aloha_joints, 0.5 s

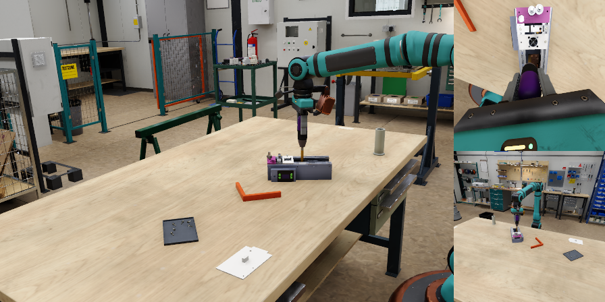R joints 15 2 100 -1 78 131, 653 -162 944, 2 0 -100, 56 -83 0, 35. Base. Camera 182 1325 1361, 45 -84 -30, -89 -45 -5
[0.265, 0.028, 1.739, -0.009, 1.364, 2.284, 0.32, 0.000, 0.000, 0.000]

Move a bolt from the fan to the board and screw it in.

[0.265, 0.028, 1.744, -0.008, 1.358, 2.283, 0.00, 0.000, 0.000, 0.000]
